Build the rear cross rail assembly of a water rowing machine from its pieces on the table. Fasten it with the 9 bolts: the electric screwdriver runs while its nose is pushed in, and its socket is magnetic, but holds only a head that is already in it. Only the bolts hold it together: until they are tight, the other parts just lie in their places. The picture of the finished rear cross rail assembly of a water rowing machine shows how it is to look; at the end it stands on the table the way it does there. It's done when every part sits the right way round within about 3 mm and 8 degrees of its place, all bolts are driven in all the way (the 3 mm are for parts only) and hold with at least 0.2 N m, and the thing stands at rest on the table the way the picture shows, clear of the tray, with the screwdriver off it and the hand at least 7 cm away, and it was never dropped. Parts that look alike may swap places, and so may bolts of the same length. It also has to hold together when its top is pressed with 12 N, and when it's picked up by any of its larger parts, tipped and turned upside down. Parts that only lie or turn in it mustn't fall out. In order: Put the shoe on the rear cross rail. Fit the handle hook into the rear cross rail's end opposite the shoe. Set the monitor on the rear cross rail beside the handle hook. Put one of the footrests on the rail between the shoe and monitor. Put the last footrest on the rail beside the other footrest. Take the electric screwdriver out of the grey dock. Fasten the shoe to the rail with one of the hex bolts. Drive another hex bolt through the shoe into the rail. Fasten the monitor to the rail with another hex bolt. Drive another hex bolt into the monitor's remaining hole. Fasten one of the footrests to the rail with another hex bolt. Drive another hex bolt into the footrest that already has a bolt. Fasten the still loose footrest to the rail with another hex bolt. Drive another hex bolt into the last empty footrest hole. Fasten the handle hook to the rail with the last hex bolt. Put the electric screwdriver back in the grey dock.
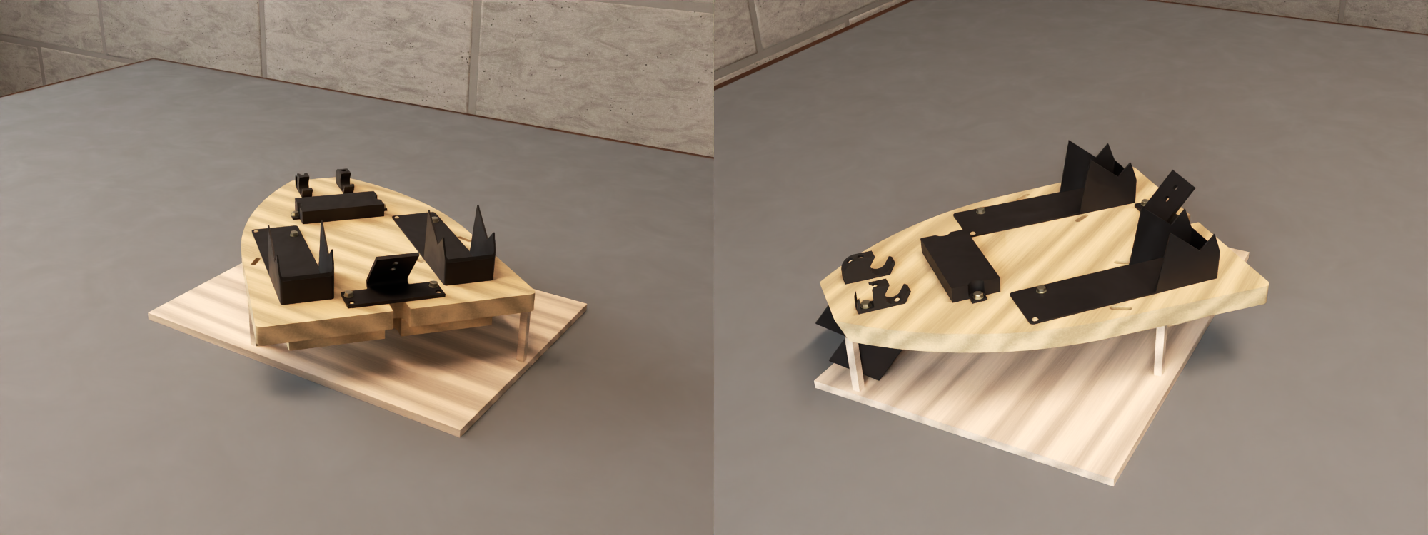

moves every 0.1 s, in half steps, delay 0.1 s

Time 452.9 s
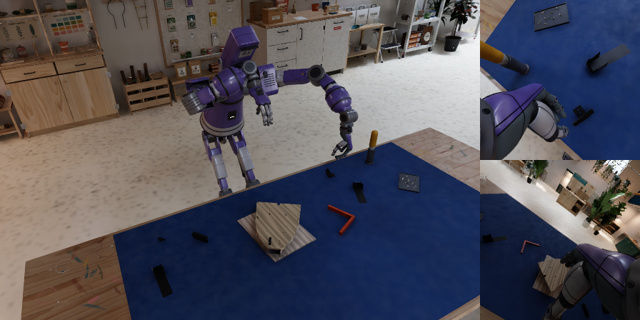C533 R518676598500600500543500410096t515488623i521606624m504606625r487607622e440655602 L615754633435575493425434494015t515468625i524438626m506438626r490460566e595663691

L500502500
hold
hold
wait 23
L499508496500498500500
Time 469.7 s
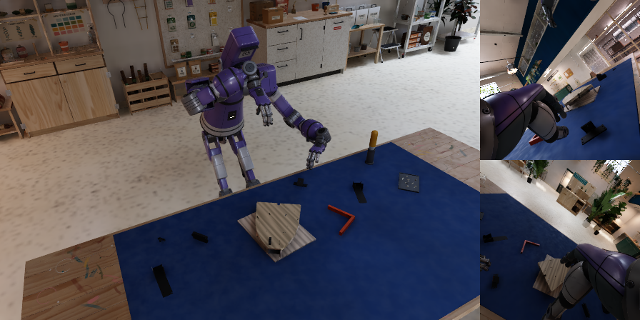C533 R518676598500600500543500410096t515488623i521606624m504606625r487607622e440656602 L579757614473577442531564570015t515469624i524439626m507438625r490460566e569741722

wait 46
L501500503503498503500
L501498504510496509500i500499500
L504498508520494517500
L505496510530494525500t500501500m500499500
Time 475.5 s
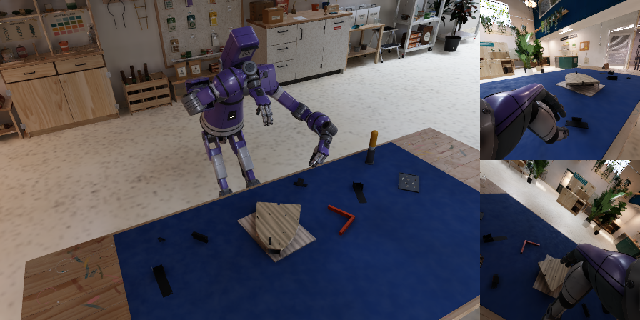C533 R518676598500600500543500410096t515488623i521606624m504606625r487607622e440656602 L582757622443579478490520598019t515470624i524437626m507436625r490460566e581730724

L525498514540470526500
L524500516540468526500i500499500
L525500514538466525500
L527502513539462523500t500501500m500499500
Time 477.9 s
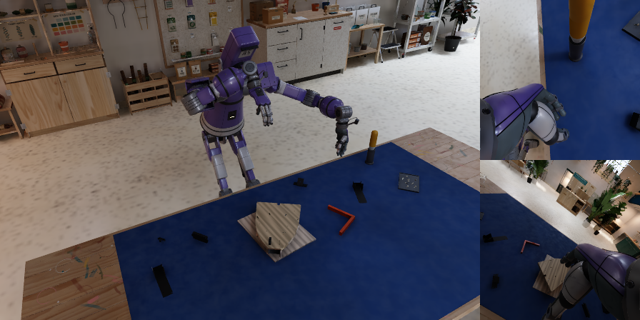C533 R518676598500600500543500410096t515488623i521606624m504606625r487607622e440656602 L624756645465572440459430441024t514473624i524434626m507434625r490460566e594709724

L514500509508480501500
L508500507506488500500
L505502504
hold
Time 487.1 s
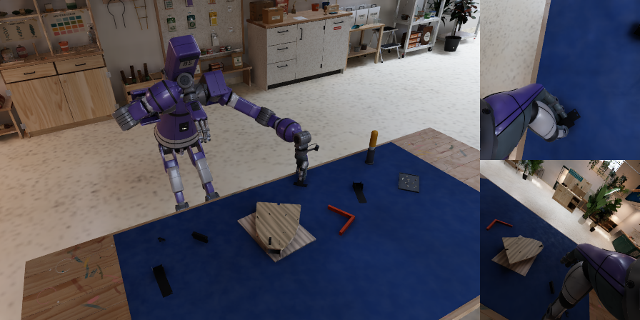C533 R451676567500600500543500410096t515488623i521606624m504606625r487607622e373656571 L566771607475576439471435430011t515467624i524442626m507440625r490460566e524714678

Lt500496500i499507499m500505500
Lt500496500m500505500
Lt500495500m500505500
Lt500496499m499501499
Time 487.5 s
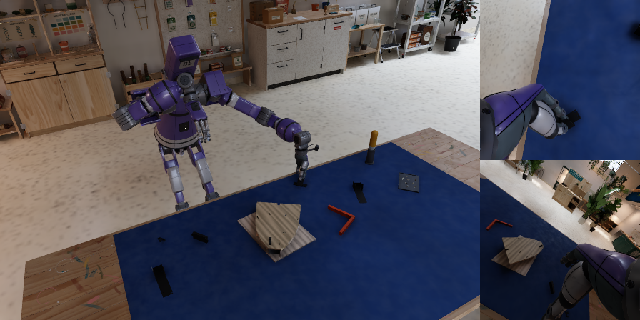C533 R451676567500600500543500410096t515488623i521606624m504606625r487607622e373656571 L566771607475576439471435430001t515463625i524448626m507446625r490460566e524714678

Lt501491497i499506498m499503498r500500498
Lt502485493i498509496m499505496r500500497
Lt502485493m500506496
Lt502484494i497510496m500507497r500500497
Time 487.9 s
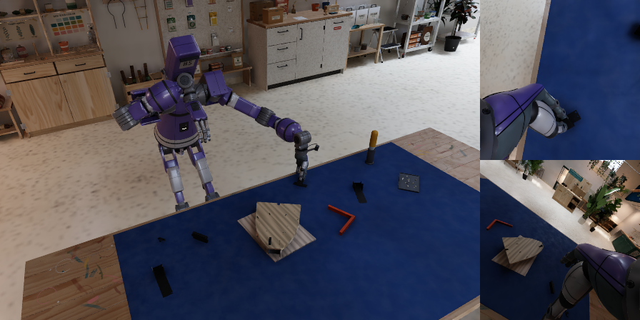C533 R451676567500600500543500410096t515488623i521606624m504606625r487607622e373656571 L566771607475576439471435430000t515461624i524449625m506447624r490459563e524714678

Lr500500497
hold
Lr500500497
hold
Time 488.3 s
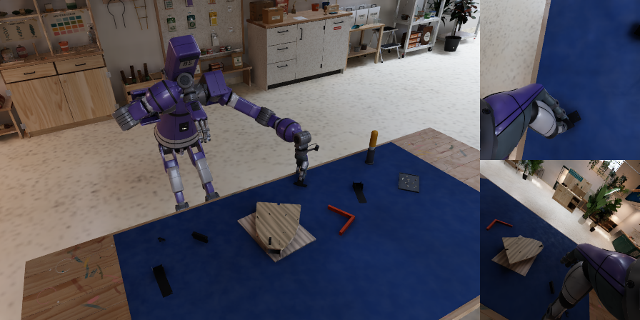C533 R451676567500600500543500410096t515488623i521606624m504606625r487607622e373656571 L566771607475576439471435430000t515461624i524449625m507448625r490459560e524714678

Lr500499497
hold
hold
Lr500499499
hold
Lr500499499
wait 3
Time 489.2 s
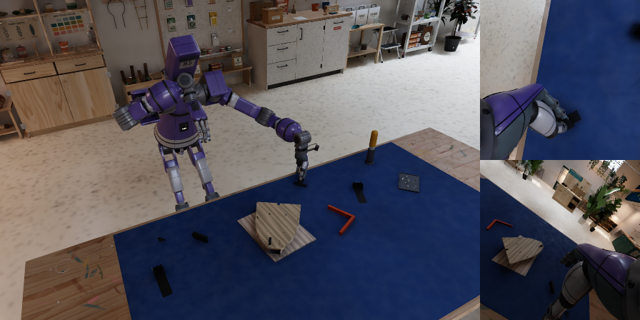C533 R451676567500600500543500410096t515488623i521606624m504606625r487607622e373656571 L566771607475576439471435430000t515461624i524449625m507448625r490457556e524714678

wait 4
L500498500m499506497
L498488499
L500476500
L500464500
L506452502500498500500
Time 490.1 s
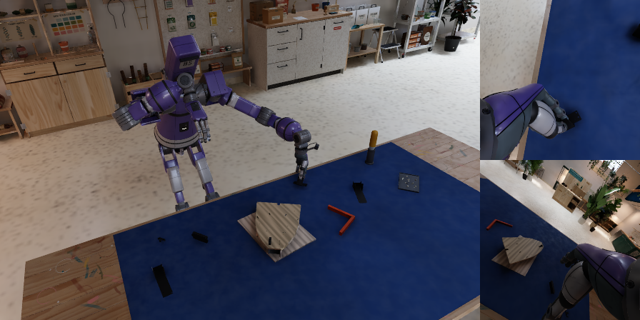C533 R451676567500600500543500410096t515488623i521606624m504606625r487607622e373656571 L566769607476576439471435430000t515461624i524449625m507448625r490457556e525714678

L521438507502494501500
L543428516503490499500
L565428526504484499500
L576438531506478500500i497510496
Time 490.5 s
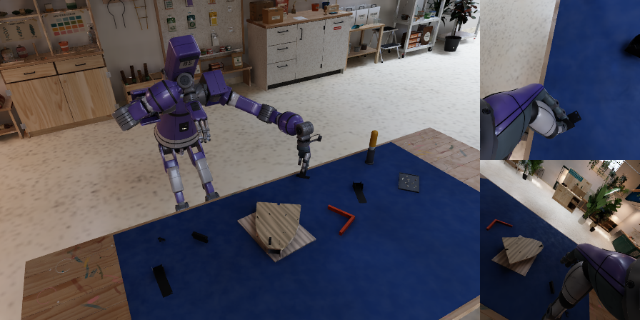C533 R451676567500600500543500410096t515488623i521606624m504606625r487607622e373656571 L571757609478576439474435428000t515461624i524449625m506448625r490457556e527709678

L574446531507478498500
L565452526507480498500
L548462520505486497500
L530476512503490499500
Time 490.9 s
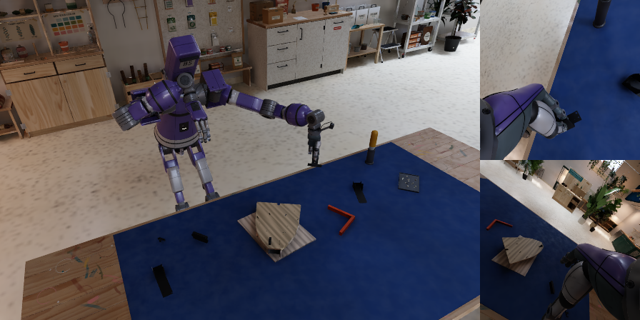C533 R451676567500600500543500410096t515488623i521606624m504606625r487607622e373656571 L586745615487579440485439423000t515461624i524450625m506448625r490457556e529699671

L515488507
hold
hold
L501502498501500498500
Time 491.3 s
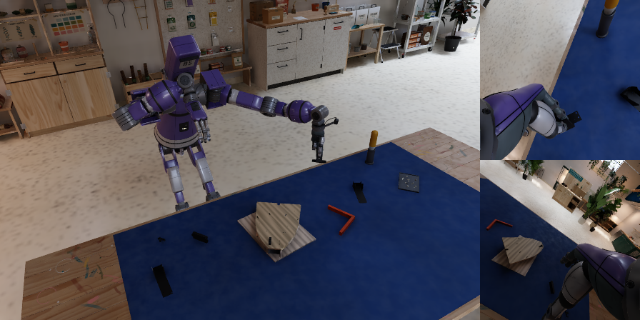C533 R451676567500600500543500410096t515488623i521606624m504606625r487607622e373656571 L590742617490580440488439421000t515461624i524450625m506448625r490457556e530695669

hold
L500500500
B501499500
B502495500
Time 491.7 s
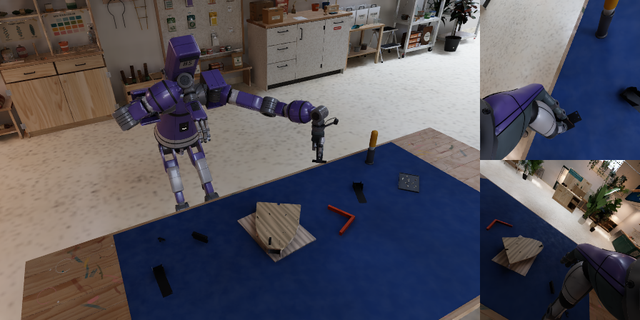C533 R451676567500600500543500410096t515488623i521606624m504606625r487607622e373656571 L590742617491580440487440421000t515461624i524450625m506448625r490457556e530695669

B504491500
B506487500
B508483500
Lm499505498 B509480500
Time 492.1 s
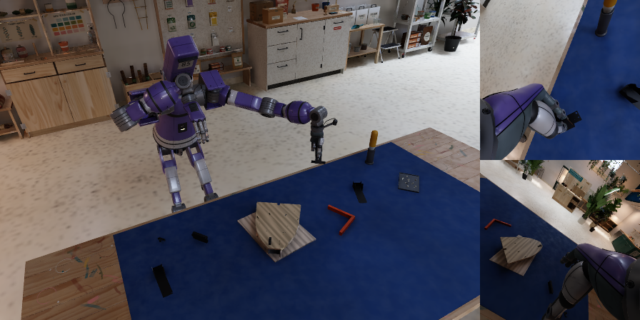C533 R449676565500600500543500410096t515488623i521606624m504606625r487607622e371656568 L588742614491580440487440421000t515461624i524450625m506448625r490457556e527695666

B511476500
B512473500
Lm500506497 B514470500
B515467500
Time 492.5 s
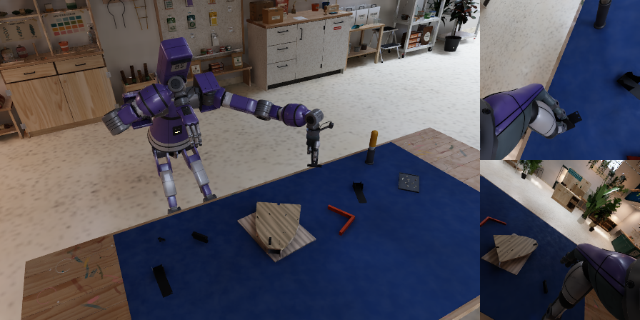C533 R442676557500600500543500410096t515488623i521606624m504606625r487607622e364656560 L581742606491580440487440421000t515461624i524450625m506447625r490457556e521695658

B516465500
B517463500
B518462500
B519461500
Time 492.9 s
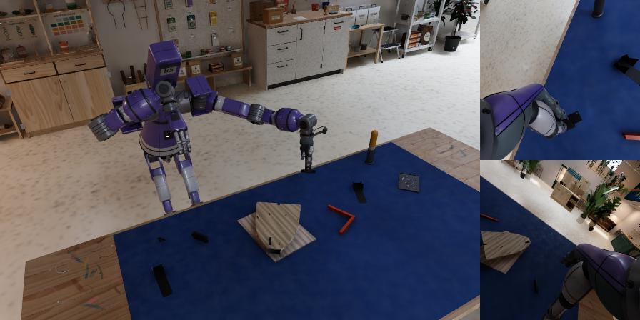C533 R432676544500600500543500410096t515488623i521606624m504606625r487607622e354656548 L571742594491580440487440421000t515461624i524450625m507447625r490457556e511695646

B519460500
B518460500
B518459500
B518461500
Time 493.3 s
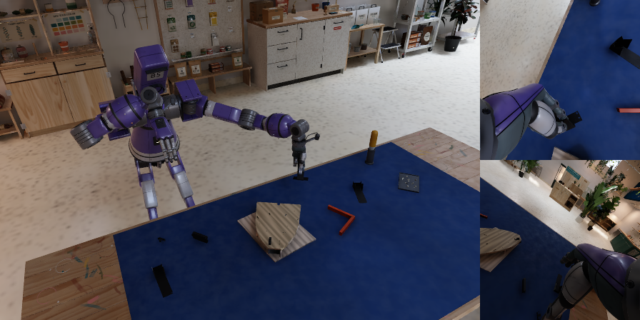C533 R421676530500600500543500410096t515488623i521606624m504606625r487607622e342656533 L559742580491580440487440421000t515461624i524450625m507447625r490457556e499695632

L500500500 B518462500
B518463500
B517464500
B515467500
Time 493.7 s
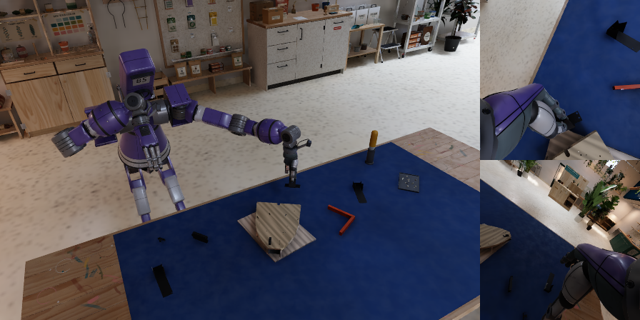C533 R409676516500600500543500410096t515488623i521606624m504606625r487607622e331656520 L548742566491580440487440421000t515461624i524450625m507447625r490457556e488695618

B514469500
B512473500
B511476500
Lt503484494 B510479501
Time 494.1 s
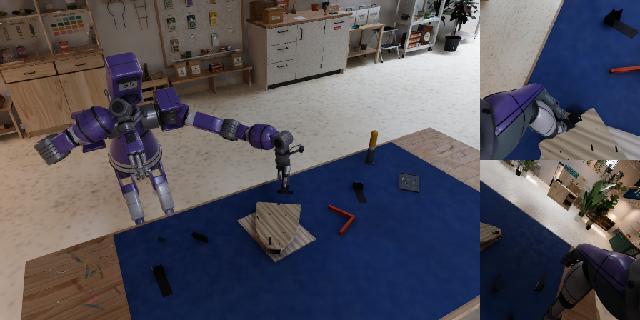C533 R400676505500600500543500410096t515488623i521606624m504606625r487607622e322656509 L539742555491580440487440421000t515461624i524450625m507447625r490457556e479695607

B508483500
B507486500
B505490500
B503494500
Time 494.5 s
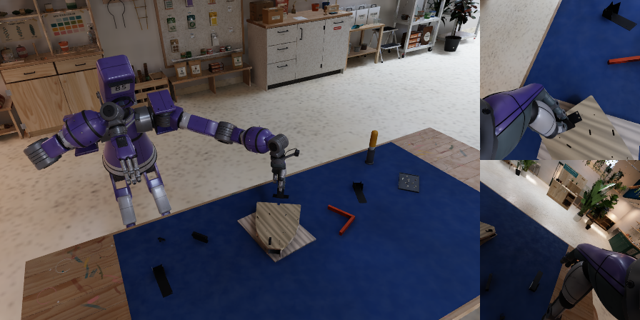C533 R394676498500600500543500410096t515488623i521606624m504606625r487607622e316656501 L533742548491580440487440421000t515461624i524450625m507447625r490457556e473695600

hold
hold
hold
hold
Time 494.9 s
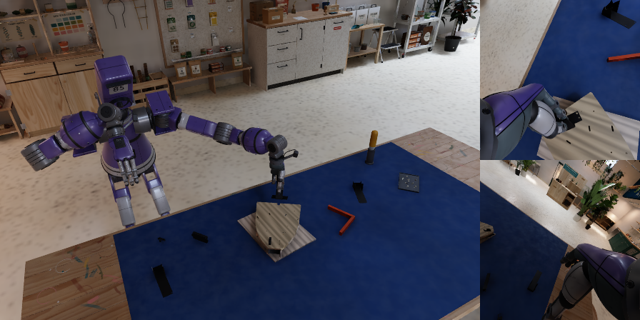C533 R394676498500600500543500410096t515488623i521606624m504606625r487607622e315656501 L533742547491580440487440421000t515461624i524450625m507447625r490457556e472695599

hold
hold
hold
hold
hold
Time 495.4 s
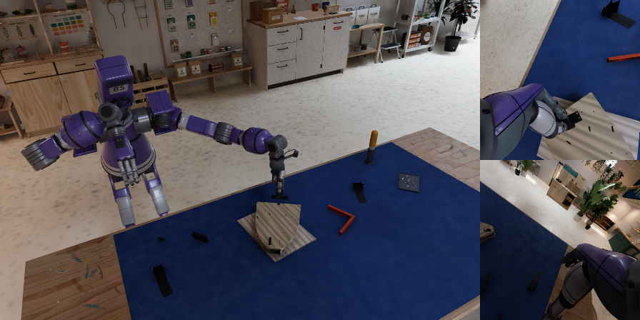C533 R394676497500600500543500410096t515488623i521606624m504606625r487607622e315656501 L532742547491580440487440421000t515461624i524450625m507447625r490457556e472695599

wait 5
Li497510496
hold
hold
hold
hold
L497504501502494501500
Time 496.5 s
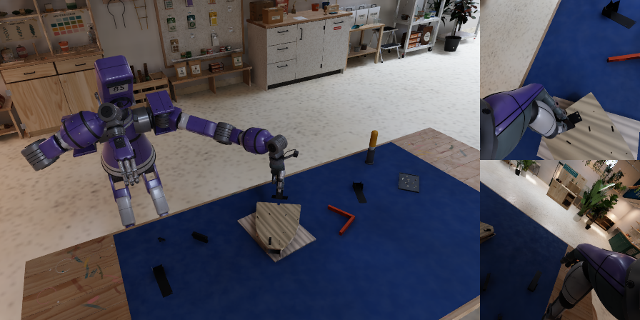C533 R394676497500600500543500410096t515488623i521606624m504606625r487607622e315656501 L532742547491580440487440421000t515461624i524450625m507447625r490457556e472695599

L493510502504488501500
L491520501506484502500
L492528499508482501500
L494536498506486500500
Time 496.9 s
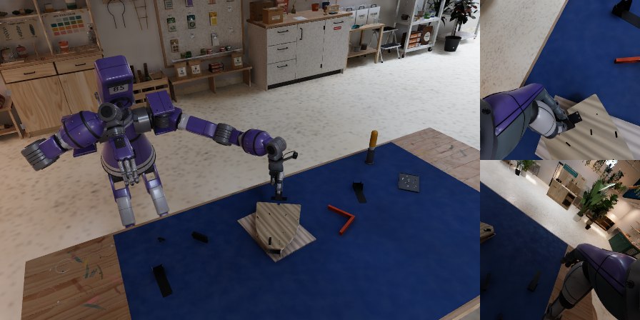C533 R394676498500600500543500410096t515488623i521606624m504606625r487607622e315656501 L531745548495582442495442419000t515461624i524450625m507447625r490457556e472697599

L499538497
L500534500
L500524500
L498514499
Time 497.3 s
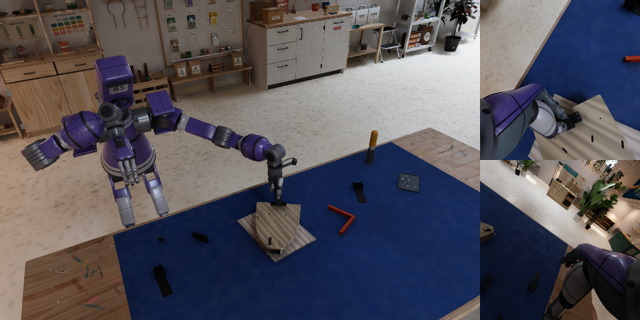C533 R394676497500600500543500410096t515488623i521606624m504606625r487607622e315656501 L531752547498583444499444417000t515461624i524450625m507447625r490457556e471699597

hold
L500500500t504484494
hold
hold
Lt503484494
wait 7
L501500503497500503500
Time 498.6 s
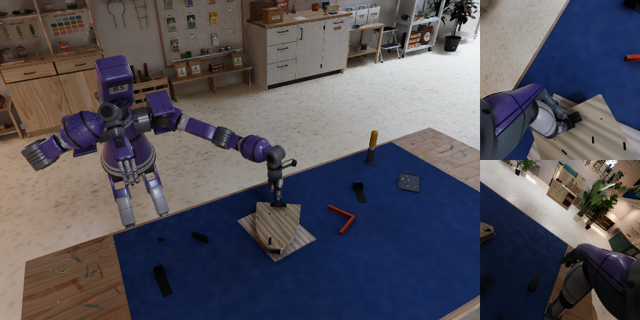C533 R394676497500600500543500410096t515488623i521606624m504606625r487607622e315656501 L531754547498583444498444417000t515461624i524450625m507447625r490457556e470700597

L503502505492498506500
L503504505490498505500
L501504503
L500504500
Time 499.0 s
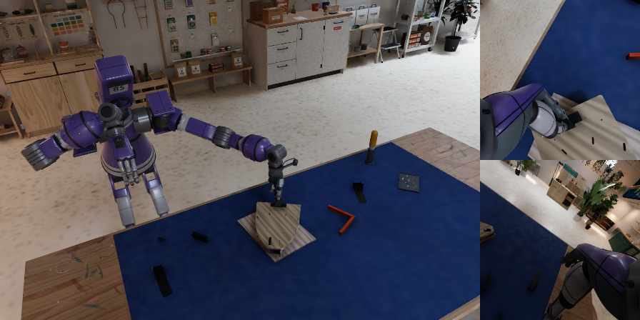C533 R394676498500600500543500410096t515488623i521606624m504606625r487607622e315656501 L531754548496580440501440420000t515461624i524450625m507447625r490457556e471700598

L501504498
L500506500
hold
L500502500
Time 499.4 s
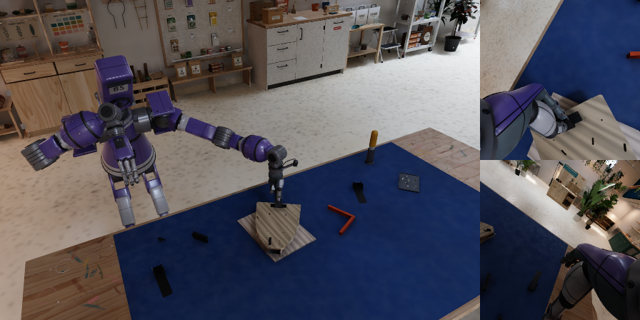C533 R394676497500600500543500410096t515488623i521606624m504606625r487607622e315656501 L531755548496580440501440420000t515461624i524450625m507447625r490457556e471700598

L500502500
hold
hold
L500502500
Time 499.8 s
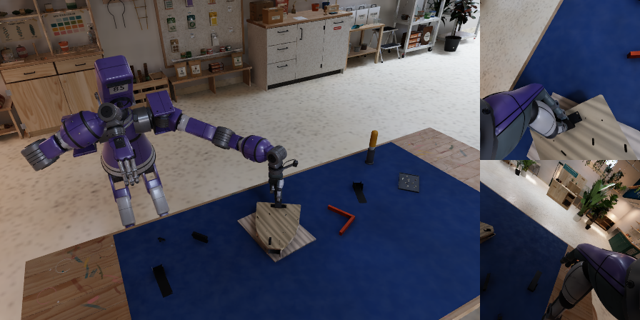C533 R394676497500600500543500410096t515488623i521606624m504606625r487607622e315656501 L531755548496580440501440420000t515461624i524450625m507447625r490457556e471700598

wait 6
Lt502489496i498507497m499504498
Lt500498499i499502499m500501499
Lt500501500i500499500m500499500
Lt500501500i500498500m500498500
Lt500501500i500498500m500498500
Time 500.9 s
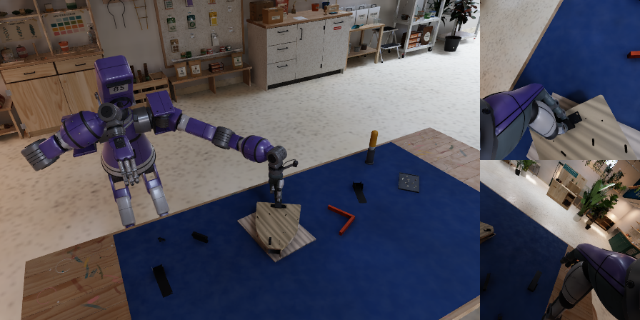C533 R394676498500600500543500410096t515488623i521606624m504606625r487607622e315656501 L531756548496580440501440420000t515463624i524449626m507446625r490457556e471701598

Lt500502500i500497500m500497500
Lt500507500i500490500m500493500r500501502
Lt500508500i500488500m500492500r500501505
Lt500505500i500492500r500502507
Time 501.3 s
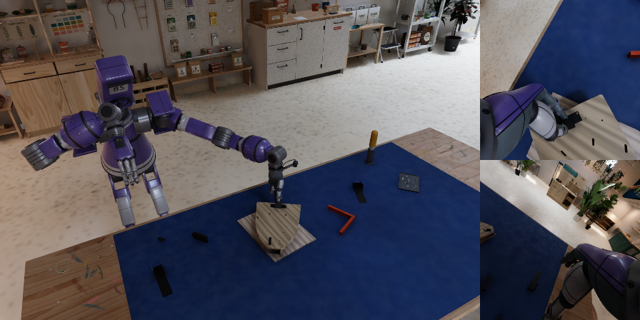C533 R394676497500600500543500410096t515488623i521606624m504606625r487607622e315656501 L531756548496580440501440420010t515467624i524443625m507441625r490458557e471701598

Lt500501500r500502506
Lr500501505
hold
Lr500500502
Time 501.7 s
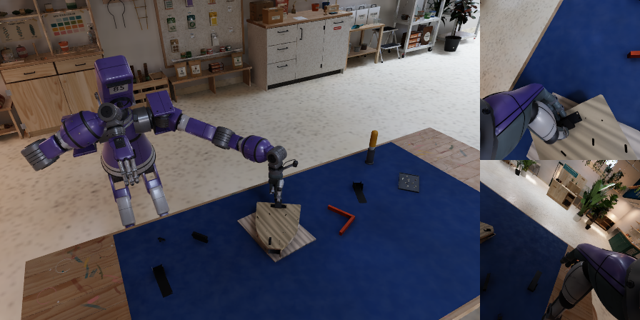C533 R394676497500600500543500410096t515488623i521606624m504606625r487607622e315656501 L531756548496580440501440420018t515470624i524437625m507437625r490460565e471701598

hold
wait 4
L500496500
L502490501
L502484507
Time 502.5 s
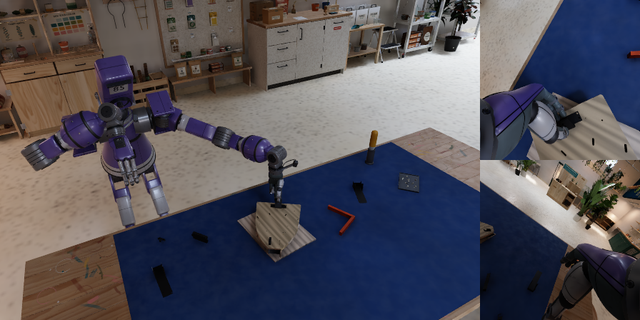C533 R394676497500600500543500410096t515488623i521606624m504606625r487607622e315656501 L531755548496580440501440420018t515470624i524437625m507437625r490460566e471701598

L502478513i500499500m500499500
L498470520
L491460527t500502500i500498500m500498500
L476454528
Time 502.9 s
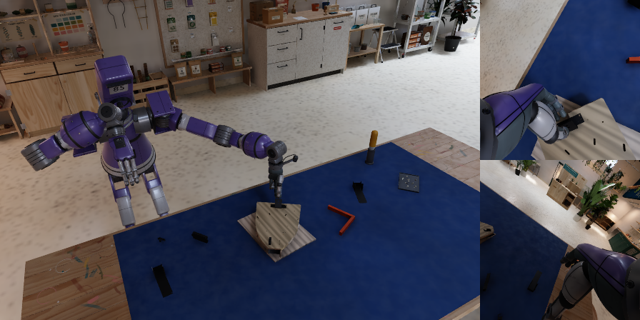C533 R394676497500600500543500410096t515488623i521606624m504606625r487607622e315656501 L531750551496580440501440420019t515470624i524436625m507436625r490460566e472700601

L465454522t500502500
L467464517t500502500i499498500m500499500
L475474511t500501500
L487486506i500499500
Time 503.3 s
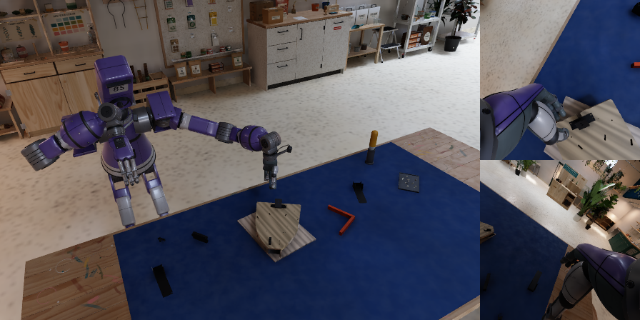C533 R394676498500600500543500410096t515488623i521606624m504606625r487607622e315656501 L525741555497580440501440420023t515472624i524434625m507434625r490460566e473702613

hold
hold
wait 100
Rm500498500
Ri498500500m500481499r500489501
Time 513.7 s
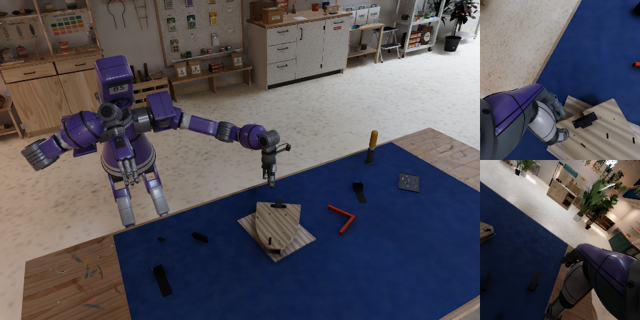C533 R394676497500600500543500410096t515488623i521606624m504606625r487607622e315656501 L524740556496580440501440420024t515473624i524434625m507434625r490460566e473702614

Ri496500500m500456485r500458494
Ri495500500m502445462r502437467
Rm502459456r503449447
Ri498500500m502482469r502477457
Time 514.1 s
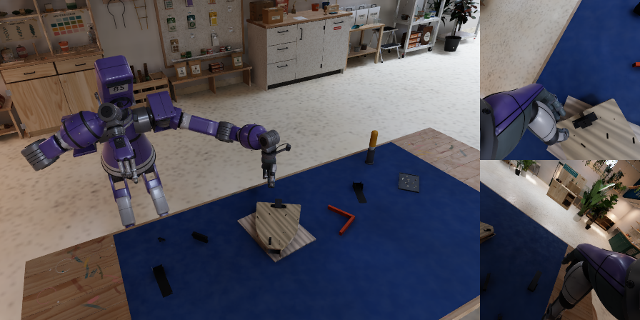C533 R394676497500600500543500410076t515488623i517605624m505553600r488551603e315656501 L524740556496580440501440420024t515473624i524434625m507434625r490460566e473702614

Rr501496479
Rm500499493r500499493
Rr500500495
R501500503 L498500499500502500500
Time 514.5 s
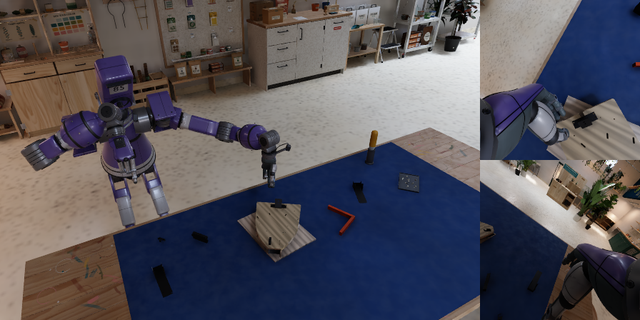C533 R394676497500600500543500410072t515488623i516605624m506544577r490539569e315656501 L524740556496580440501440420024t515473624i524434625m507434625r490460566e473702614

R504502508507500498500 L497498497498508499500
R508502515513500494500t500501500i500499500e496494501 L492498493492514498500
R515504524522500490500t500505502i500495502m500500499r500500499e493490502 L484494491487526496500
R520506534530500487500t500513503i500487503m500500497r500500497e495492503 L477492488482536496500
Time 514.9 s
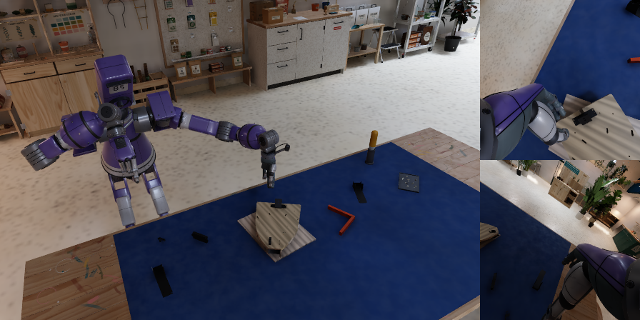C533 R395676500503600506543504410070t515489623i516604624m506544575r490540566e315656501 L523739554493578437494437423024t515473624i524434625m507434625r490460566e473702615

R529510547540498481500t500501500i500499500m501500500r501500500 L471492484480546496500
R534508555547498478500t500499500i500502500m500500501r500500501 L472486482477550493500
R537512561554498478500 L468486481476554490500
R538512559554500478500t500501500i499500500 L467488485476554490500
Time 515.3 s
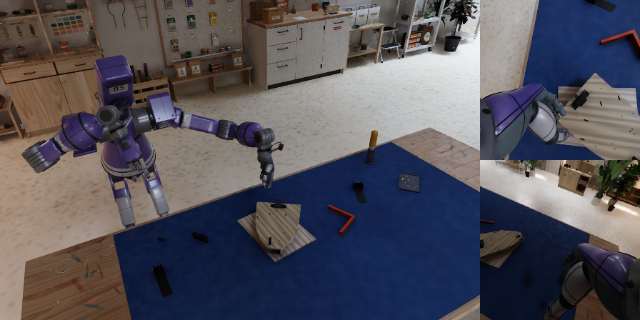C533 R402678511515592535546525415065t515492624i516601625m506543574r490540566e315658500 L516737551474569432467428439024t515473624i524434625m507434625r490460566e472703622

R537506554554502478500t500502500 L468488489477552488500
R534502549556502478500t500503500i500497500 L470486494475550486500e496492545
R530496543555502480500t500503501i500495501m500500499r500500499 L469484498477550482500
R527490540556504483500t500509502i500490502m500500497r500500497 L468484500477550480500
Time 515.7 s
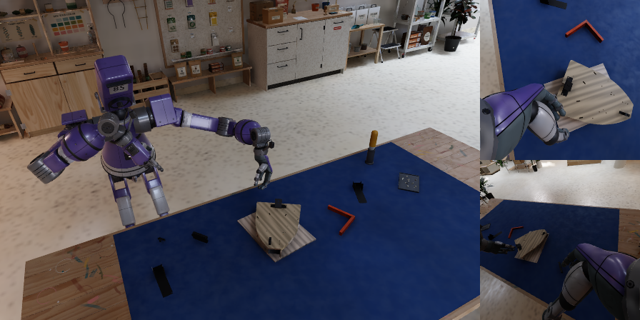C533 R410678524528569567551549429061t515495624i515599625m506544574r490540566e317668499 L509734549455561435442425469024t515473624i524434625m507434625r490460566e471703631

R526484536556506483500t500515502i500484502 L468484502478550478500
R524480531556508485500t500519501i501481501m500500497r500500497 L469484505478548478500
R521476526557508487500t501525499i502475499m500500497r500500497 L468484506477548474500
R518470523556508489500t500517498i501484498m500500497r500500497 L470484509478546472500
